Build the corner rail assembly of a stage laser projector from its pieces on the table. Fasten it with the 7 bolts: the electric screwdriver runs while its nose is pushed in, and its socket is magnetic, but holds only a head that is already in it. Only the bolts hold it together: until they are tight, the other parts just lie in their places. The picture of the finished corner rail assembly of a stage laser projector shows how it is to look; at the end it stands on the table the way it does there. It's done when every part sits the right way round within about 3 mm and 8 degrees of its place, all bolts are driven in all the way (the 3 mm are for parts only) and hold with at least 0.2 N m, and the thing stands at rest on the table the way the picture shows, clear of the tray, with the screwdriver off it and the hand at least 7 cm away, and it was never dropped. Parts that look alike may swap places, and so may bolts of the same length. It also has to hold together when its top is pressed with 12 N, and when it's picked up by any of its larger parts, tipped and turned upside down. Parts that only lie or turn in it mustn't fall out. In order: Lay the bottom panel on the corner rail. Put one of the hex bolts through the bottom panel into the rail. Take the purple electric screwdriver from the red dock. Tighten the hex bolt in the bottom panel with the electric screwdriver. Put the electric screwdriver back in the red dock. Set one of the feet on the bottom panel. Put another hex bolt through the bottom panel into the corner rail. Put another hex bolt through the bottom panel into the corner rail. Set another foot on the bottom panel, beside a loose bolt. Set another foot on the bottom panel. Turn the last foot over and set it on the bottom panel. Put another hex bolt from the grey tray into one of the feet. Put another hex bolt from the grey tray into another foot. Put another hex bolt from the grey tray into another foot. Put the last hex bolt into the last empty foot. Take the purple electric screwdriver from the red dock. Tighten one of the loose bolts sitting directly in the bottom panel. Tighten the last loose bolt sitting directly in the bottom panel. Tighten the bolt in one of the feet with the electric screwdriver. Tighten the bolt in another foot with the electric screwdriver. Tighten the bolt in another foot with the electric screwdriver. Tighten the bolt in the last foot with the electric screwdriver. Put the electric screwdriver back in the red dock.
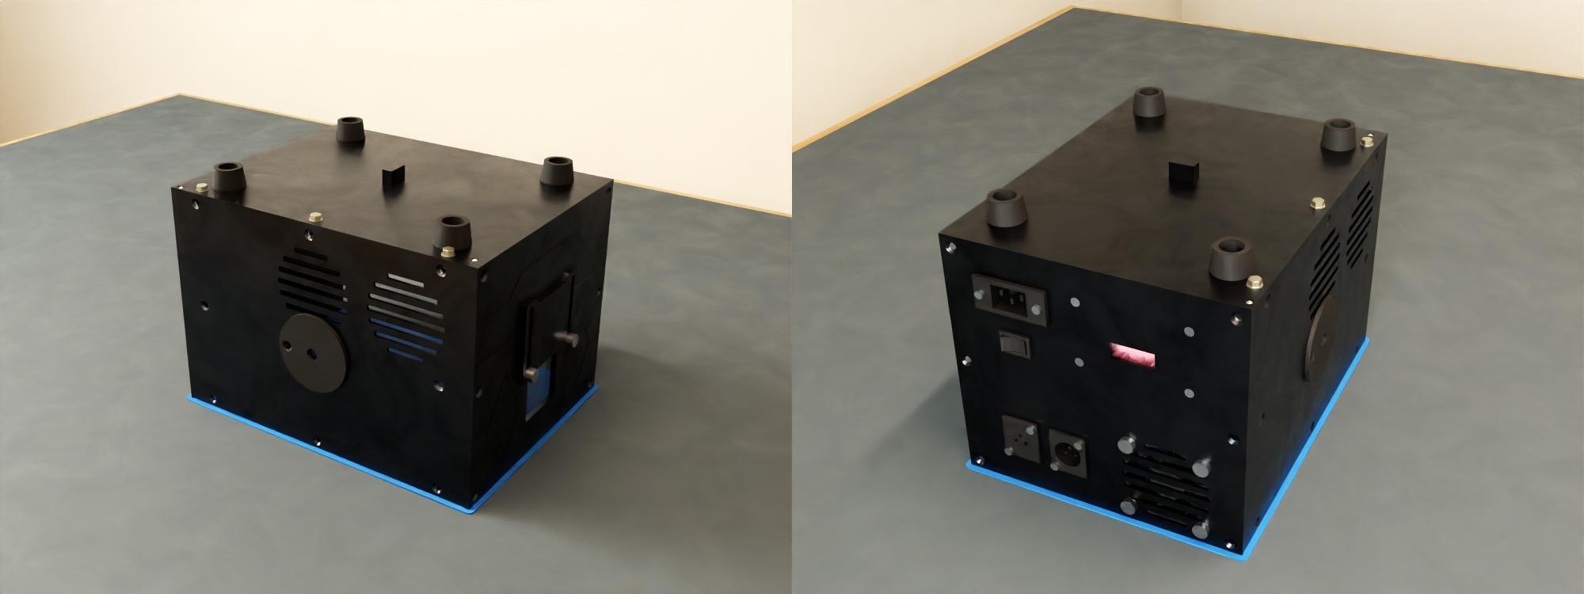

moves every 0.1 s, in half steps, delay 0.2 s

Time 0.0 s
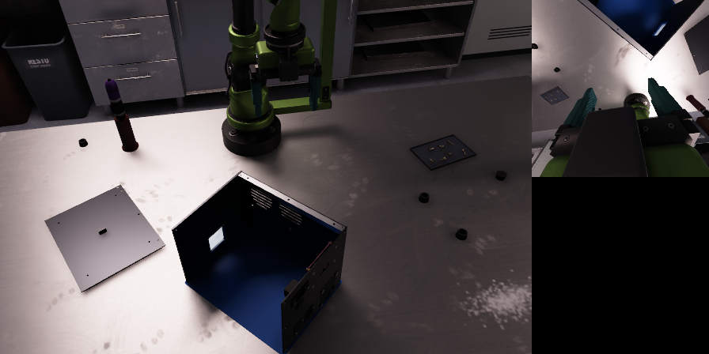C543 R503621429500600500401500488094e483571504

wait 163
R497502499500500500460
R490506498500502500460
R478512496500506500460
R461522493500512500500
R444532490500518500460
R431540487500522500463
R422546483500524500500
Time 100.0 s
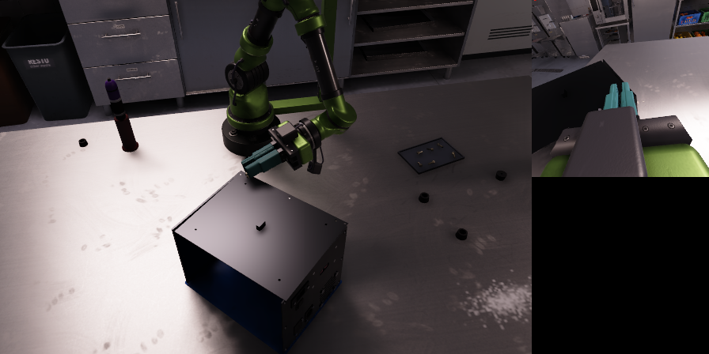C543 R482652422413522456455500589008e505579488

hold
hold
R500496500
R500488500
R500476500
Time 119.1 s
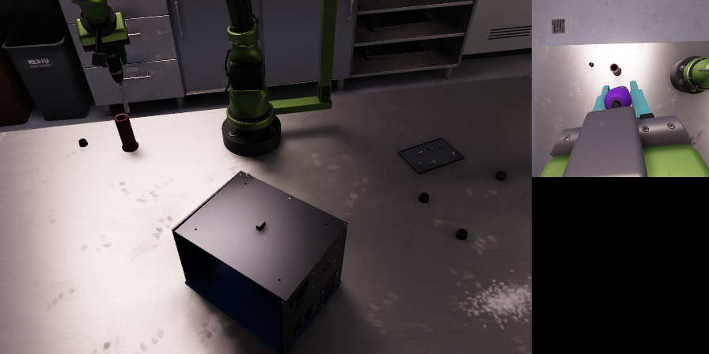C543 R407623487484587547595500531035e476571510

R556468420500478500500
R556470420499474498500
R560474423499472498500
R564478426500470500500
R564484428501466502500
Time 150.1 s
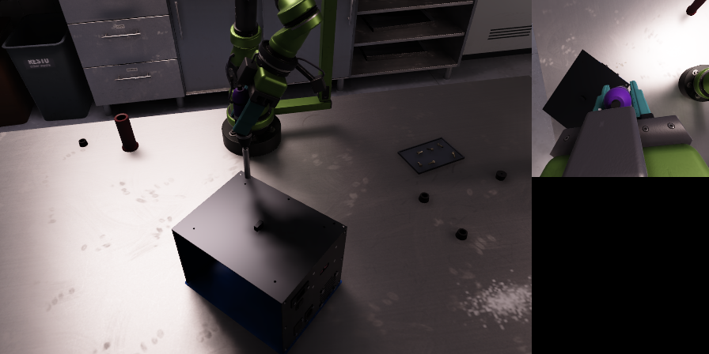C543 R481624422450587495488499599034e486572500

R500494500
R498486501
R498470501
R489462505500502500500
R470470513500508500500
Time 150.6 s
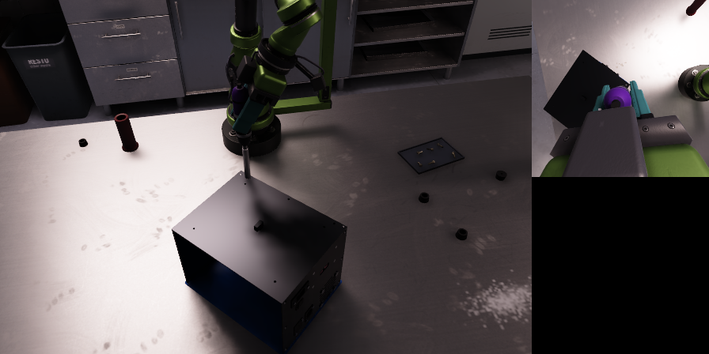C543 R481622422451587494488499599034e486572500

R445476521500514500500
R424484531500520500500
R409490537500522500500
R407492538500522500500
R410494538500524500500
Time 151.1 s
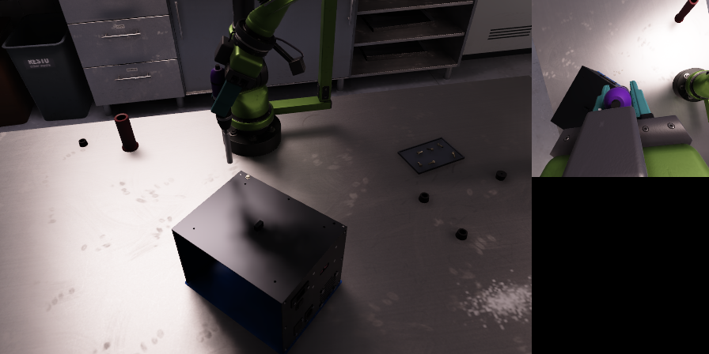C543 R469615427451587499497499600034e483571503

R408496539501524502500
R406496540501522502500
R406496540500522500500
R408496544500524500500
R413498550500524500500
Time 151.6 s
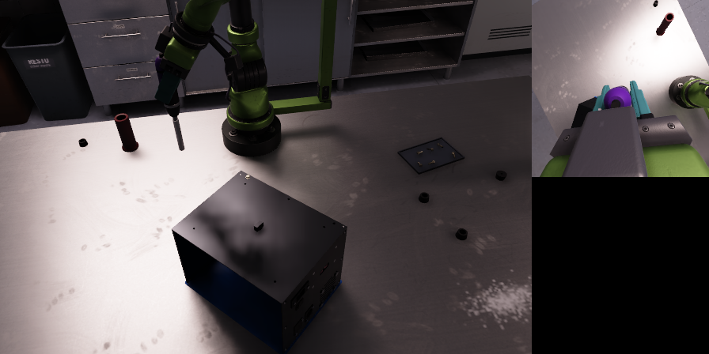C543 R444614438452587510519499598034e479571509

R420504555500522500500
R428508561500522500500
R435512566501522502500
R442518572501522502500
R447522578500522500500
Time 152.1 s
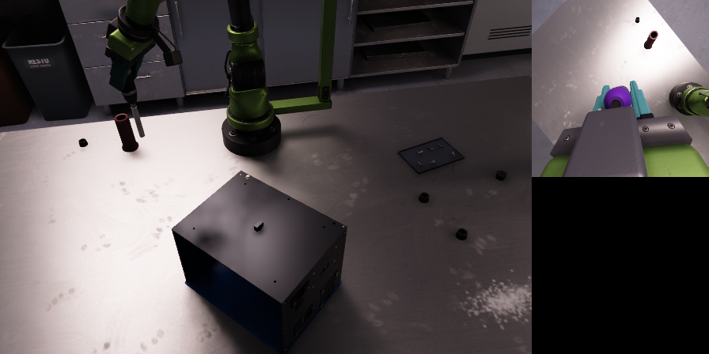C543 R420615452456587520540499592034e477571511

R454524583500524500500
R460526585500524500500
R464528585502522499500e494504532
R465530587502522499500
R463532588500522500500
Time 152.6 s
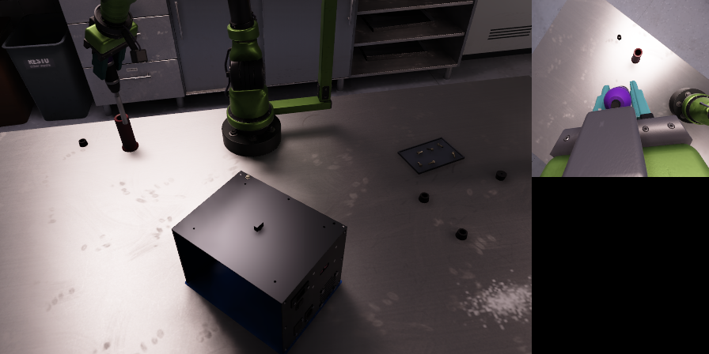C543 R406621474461587530559499581034e476571518

R460530589500522500500
R461530587500522500500
R463532579501520502500
R470536562501516502500
R479542539500510500500
